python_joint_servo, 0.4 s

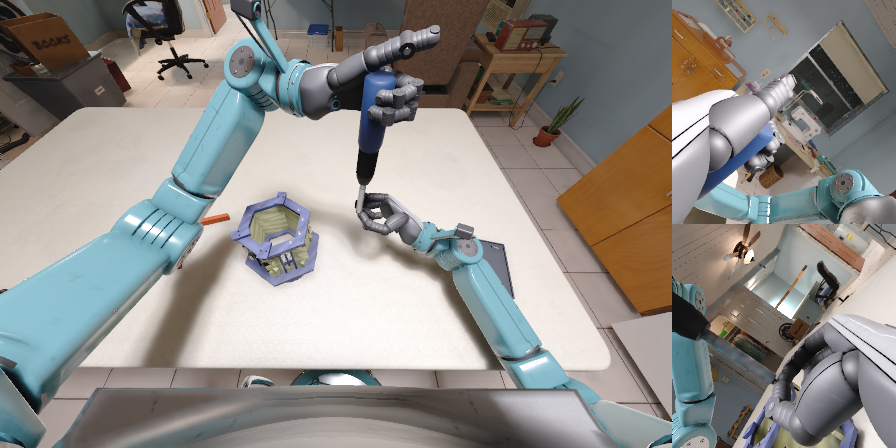R joints 12 21 -17 107 112 -44 12, 435 -36 175, -24 95 19, 97 24 2, 0, tips 18 40 106, 19 53 107, 7 45 63. L joints 67 9 -37 90 125 -75 40, 379 -61 401, -92 -38 3, -38 92 2, 0, tips 67 -94 80, 22 -49 82, 5 -43 79. Torso joints 241. Base. Head 0 55. Camera 168 0 524, 57 0 -82, 0 -100 0
right.servo_j([0.203, 0.360, -0.297, 1.870, 1.963, -0.769, 0.212])
right.gripper.move(0.000)
right.move_thumb(0.018, 0.040, 0.106)
right.move_index(0.019, 0.053, 0.107)
right.move_middle(0.007, 0.045, 0.063)
left.servo_j([1.162, 0.159, -0.649, 1.567, 2.186, -1.315, 0.706])
left.gripper.move(0.000)
left.move_thumb(0.067, -0.094, 0.080)
left.move_index(0.022, -0.049, 0.082)
left.move_middle(0.005, -0.043, 0.079)
torso.move(0.241)
base.move(0.000, 0.000, 0.000)
head.move(0.002, 0.961)

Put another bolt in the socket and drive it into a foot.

right.servo_j([0.202, 0.362, -0.298, 1.876, 1.961, -0.766, 0.218])
right.move_thumb(0.019, 0.043, 0.104)
right.move_index(0.020, 0.050, 0.105)
right.move_middle(0.007, 0.046, 0.063)
left.servo_j([1.165, 0.160, -0.649, 1.568, 2.185, -1.316, 0.705])
left.move_thumb(0.064, -0.096, 0.080)
left.move_index(0.022, -0.049, 0.078)
left.move_middle(0.005, -0.043, 0.073)
